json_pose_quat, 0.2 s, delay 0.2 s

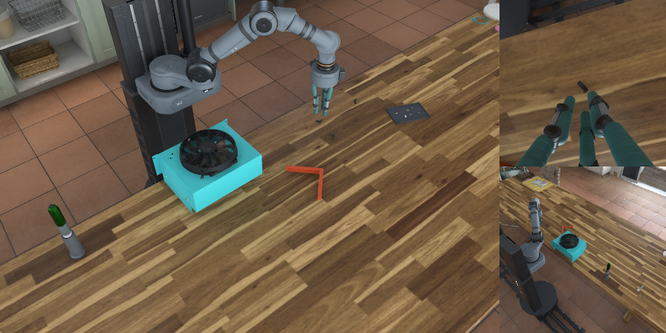R 474 418 71, 0 0 -100, -46 89 0, 24. Base. Camera 1433 -597 1205, -57 39 -72, 60 80 -4
{"arm": {"position": [0.474, 0.418, 0.071], "rotation": [0.000, 0.238, -0.971, 0.000], "gripper": 0.024}, "base": [0.000, 0.000, 0.000]}

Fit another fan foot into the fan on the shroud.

{"arm": {"position": [0.473, 0.414, 0.054], "rotation": [0.001, 0.020, -1.000, 0.001]}}
